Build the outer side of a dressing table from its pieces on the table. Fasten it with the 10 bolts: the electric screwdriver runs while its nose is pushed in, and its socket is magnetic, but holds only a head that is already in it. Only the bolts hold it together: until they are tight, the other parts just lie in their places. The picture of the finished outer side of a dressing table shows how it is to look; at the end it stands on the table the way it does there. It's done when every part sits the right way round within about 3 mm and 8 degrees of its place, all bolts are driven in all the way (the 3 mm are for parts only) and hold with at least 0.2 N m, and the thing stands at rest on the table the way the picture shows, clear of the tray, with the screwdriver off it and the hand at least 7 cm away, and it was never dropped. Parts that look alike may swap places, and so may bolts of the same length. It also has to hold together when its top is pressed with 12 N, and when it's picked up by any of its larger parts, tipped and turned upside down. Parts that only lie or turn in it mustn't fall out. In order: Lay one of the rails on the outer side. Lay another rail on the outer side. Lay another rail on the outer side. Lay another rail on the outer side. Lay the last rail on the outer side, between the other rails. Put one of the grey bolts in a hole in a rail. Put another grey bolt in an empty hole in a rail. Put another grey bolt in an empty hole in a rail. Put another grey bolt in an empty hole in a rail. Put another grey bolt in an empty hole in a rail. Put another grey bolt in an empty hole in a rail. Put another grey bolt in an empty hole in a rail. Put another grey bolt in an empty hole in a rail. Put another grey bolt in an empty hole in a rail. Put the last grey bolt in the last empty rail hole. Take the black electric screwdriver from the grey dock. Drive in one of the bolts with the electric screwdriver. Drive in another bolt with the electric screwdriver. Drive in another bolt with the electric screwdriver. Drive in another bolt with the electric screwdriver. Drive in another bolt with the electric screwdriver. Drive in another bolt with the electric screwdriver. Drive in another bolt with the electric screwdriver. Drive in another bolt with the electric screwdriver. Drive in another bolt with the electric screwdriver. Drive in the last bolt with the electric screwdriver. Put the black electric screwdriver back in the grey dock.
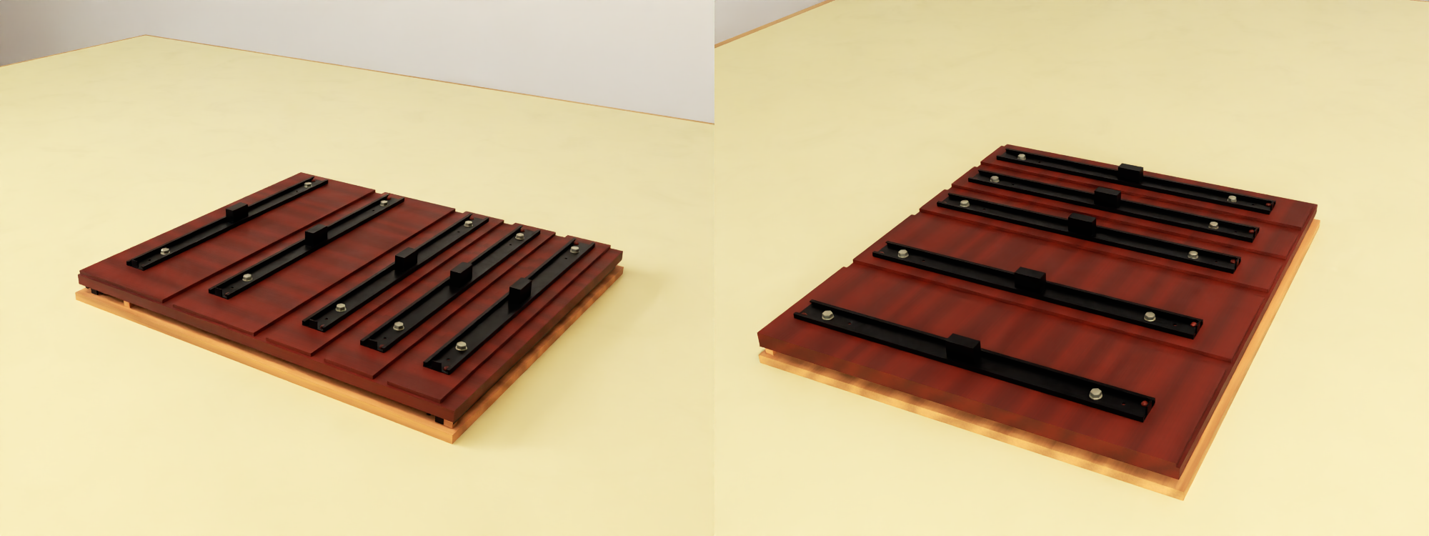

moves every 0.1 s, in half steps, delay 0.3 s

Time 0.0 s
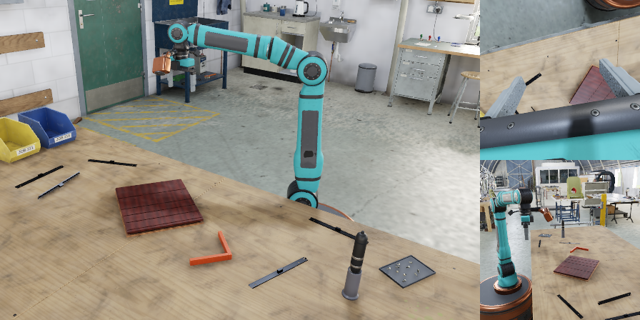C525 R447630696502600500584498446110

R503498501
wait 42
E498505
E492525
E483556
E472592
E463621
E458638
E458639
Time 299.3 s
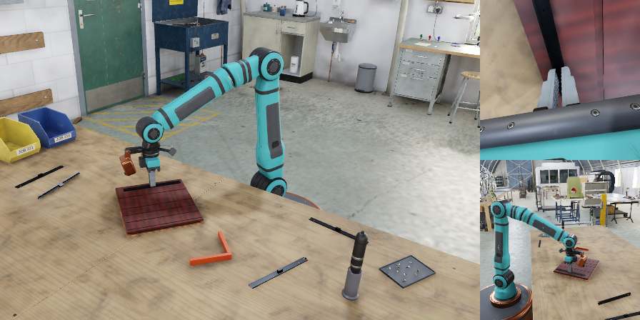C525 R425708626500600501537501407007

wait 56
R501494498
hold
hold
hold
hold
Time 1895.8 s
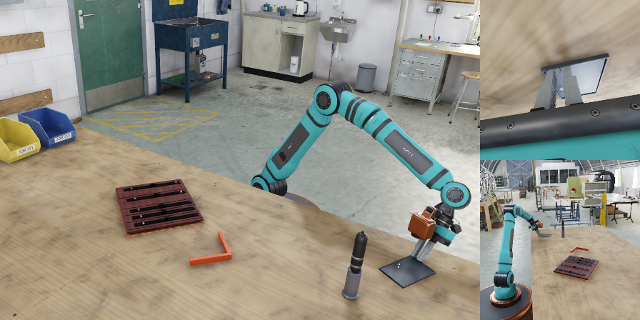C525 R654712529454585474549500413013

R499494502492500514500
R500494504495500509500
hold
R500496504498500503500
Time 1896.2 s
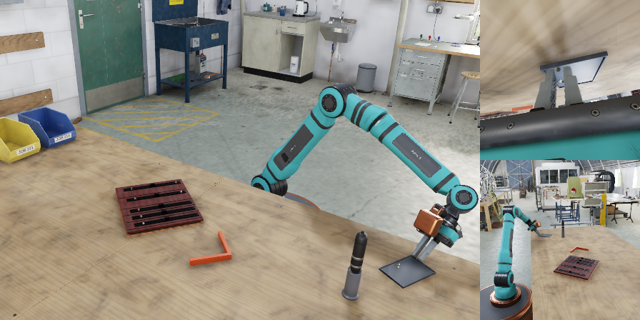C525 R654711529441574466549499413013

hold
hold
hold
hold
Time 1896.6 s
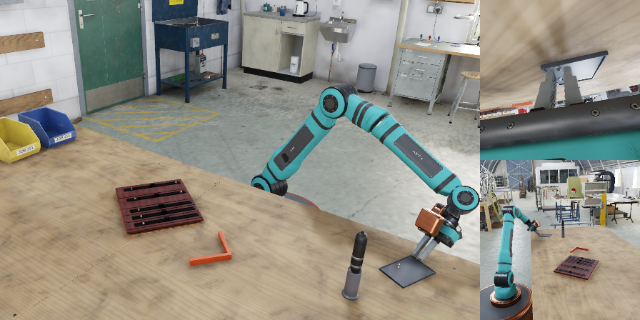C525 R654711529439571465549500413013

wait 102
R499498502500496500500
R497500501500488500503
R497500501500486500500
R497498501498490499497
hold
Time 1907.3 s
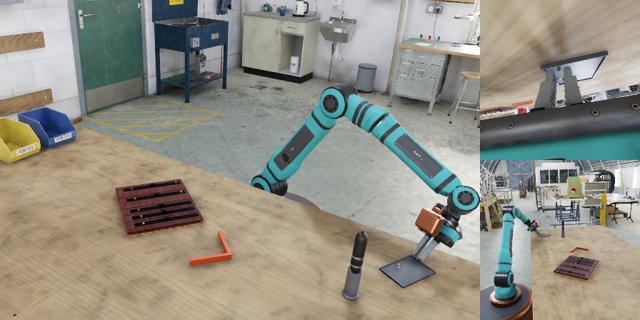C525 R654711529439571464550500414013

hold
R499498502
hold
hold
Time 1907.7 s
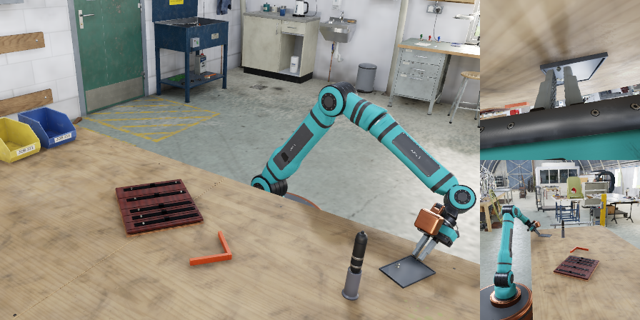C525 R654711529441571461555499416013

R499498502500500500503
hold
R499498502500500500497
hold
R501496503500500500497
hold
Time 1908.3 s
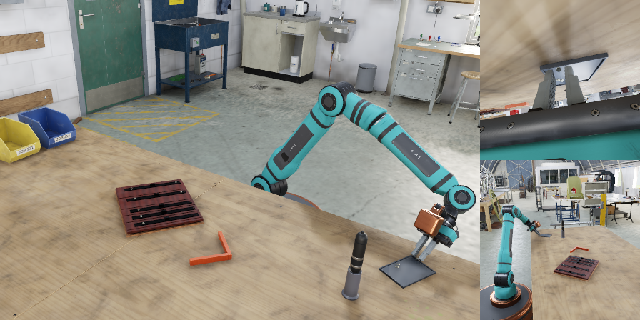C525 R654712529441571461555499416016

R501496503500500500497
hold
R499498502500500500497
hold
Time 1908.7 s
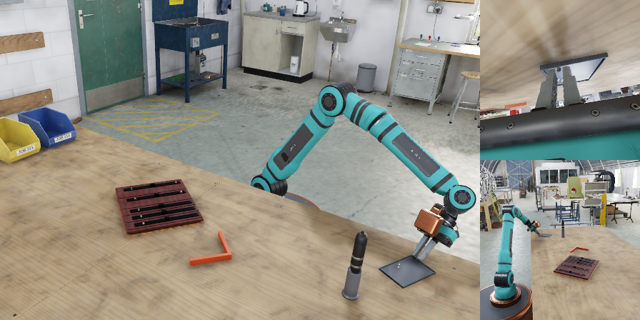C525 R654711529441571461555499416006

hold
R499498502500500500507
hold
hold
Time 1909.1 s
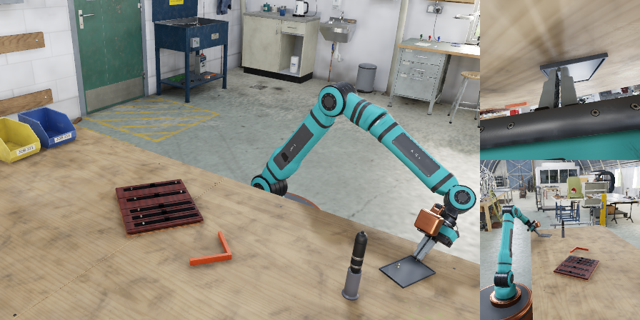C525 R654711529441571461555499416005

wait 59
R501486503
R502462501
R489440505501496498500
R463426516502492497500
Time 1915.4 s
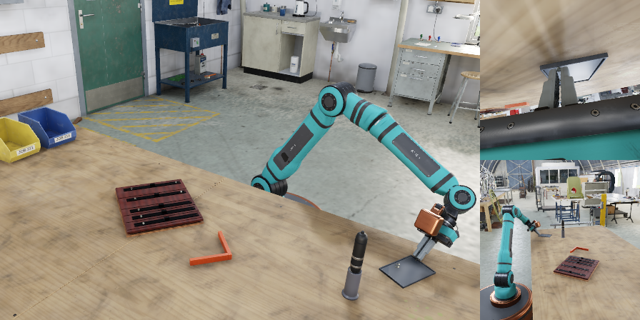C525 R654711529441571461555500416005

R431432528504484493500
R401450539506478492500
R384472542507474490500
R375490545509474489500
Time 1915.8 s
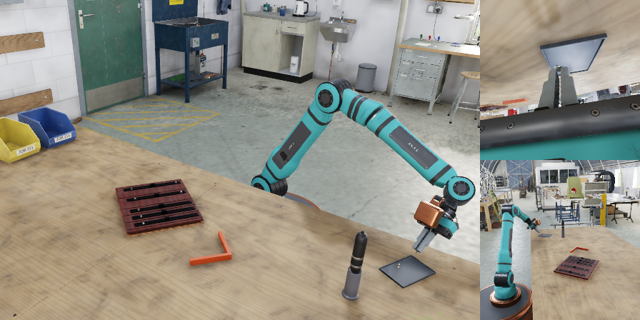C525 R652704529443572461556500417005

R373496545511474491500
R373498545511474491500
R375496542511472491500
R376498540512472492500
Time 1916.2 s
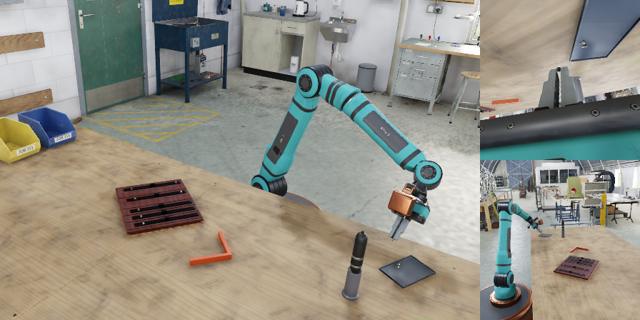C525 R631699537454577456568500427005

R374498541512472492500
R376498543512474493500
R374498548511474492500
R373498551512474492500
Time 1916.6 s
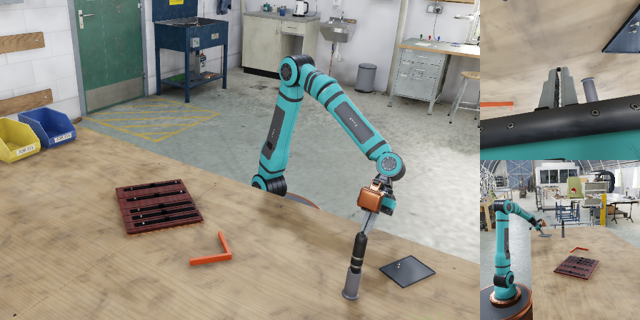C525 R613699543464582456578501438005

R370500552513472494500
R368500551513472495500
R370500548513472495500
R371498545514474496500
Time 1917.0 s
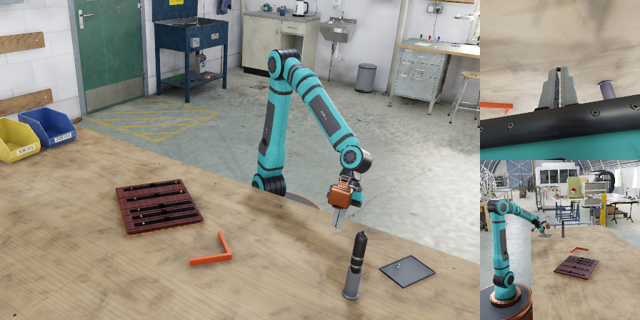C525 R589700551477587458588501453005

R373496545514474497500
R374496545515474499500
R372496547515472500500
R368498548515472500500
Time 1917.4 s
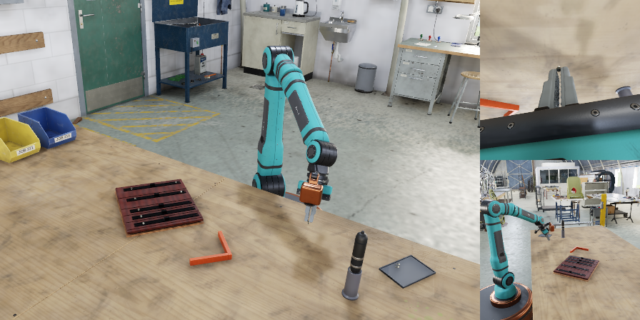C525 R567700559487592462595500468005

R365498547516472498500
R364496545516472499500
R367498545516474502500
R370500545514474503500
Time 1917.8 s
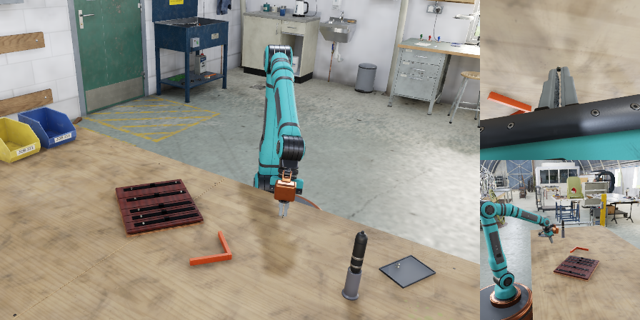C525 R545700567495595469599500484005

R372502547516474503500
R373502550516472504500
R373502553516472504500
R372500552516472505500
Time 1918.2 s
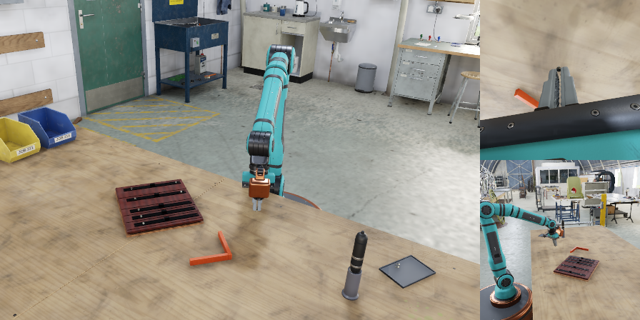C525 R523700574500597477600500500005

R370498550516472504500
R365498551518472505500
R362498549517472507500
R364500546517474508500
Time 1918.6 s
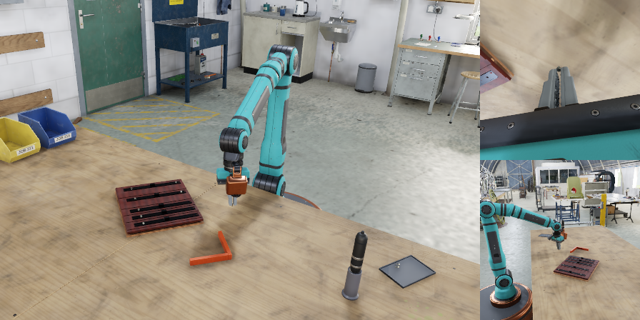C525 R502700582503599485599500517005

R370502542514474508500
R378508538515476507500
R401514532512480507500
R431522521509486506500
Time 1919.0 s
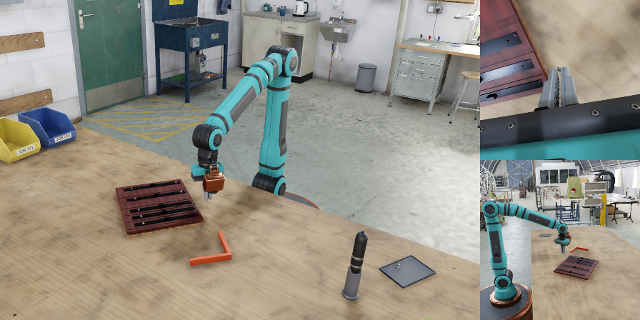C525 R479700590502600494595500532005

R462524512505492504500
R485520504
R496514500
R500508500
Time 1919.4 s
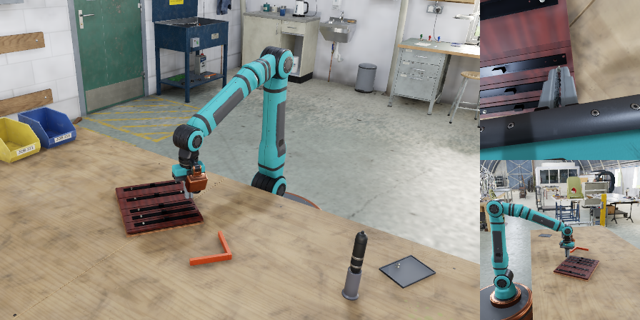C525 R464703595501600499591500542005

hold
hold
R501500503
hold
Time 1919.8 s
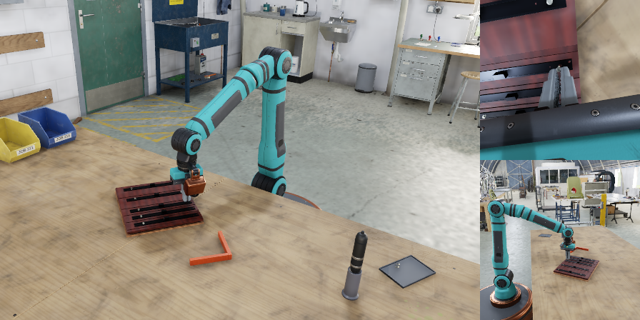C525 R462706595500600500590500544005

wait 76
R502498501502500501500
R504498500
R505500498
R504500500502500501500
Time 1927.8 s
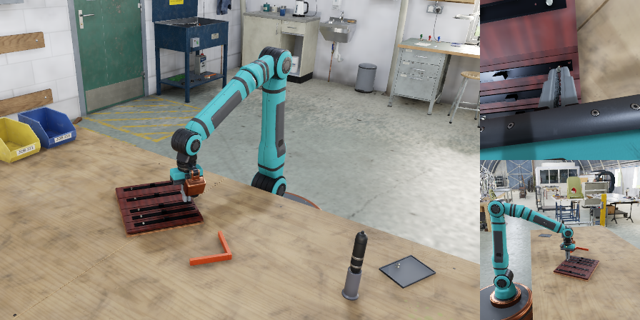C525 R462706595500600500590500544005

hold
R502502501
hold
R502502501
